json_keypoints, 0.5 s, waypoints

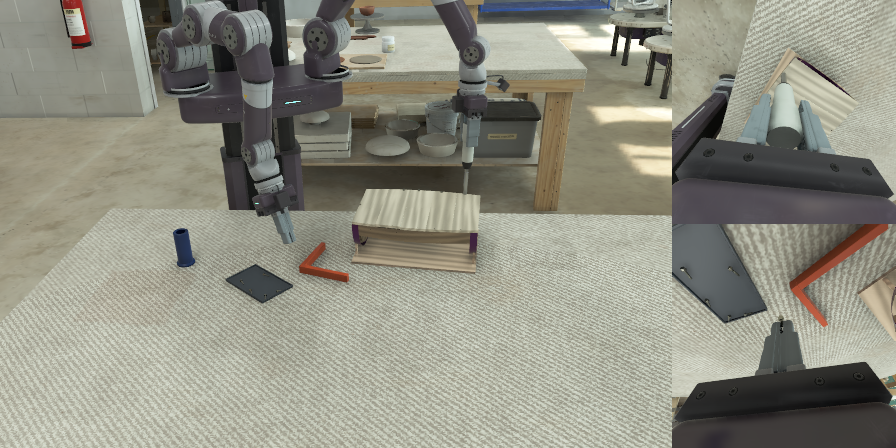R 394 -2 107, 34 20 -92, -41 91 5, 2. L 315 496 271, 0 -1 -100, 100 -8 0, 34. Base. Camera 1728 -164 841, -87 18 -46, 23 97 -4
{"right": {"points": [353.7, -25.6, 217.5, 398.8, -11.5, 106.6, 389.7, 8.5, 107.6]}, "left": {"points": [314.4, 497.2, 390.8, 341.7, 494.0, 270.9, 287.7, 498.3, 270.7]}, "base": [0.0, 0.0, 0.000]}

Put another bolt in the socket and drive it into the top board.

{"right": {"points": [334.2, -48.5, 215.3, 371.4, -4.5, 109.4, 378.8, 14.5, 122.7]}, "left": {"points": [314.5, 497.4, 386.3, 336.4, 494.8, 266.3, 292.6, 498.4, 266.3]}}
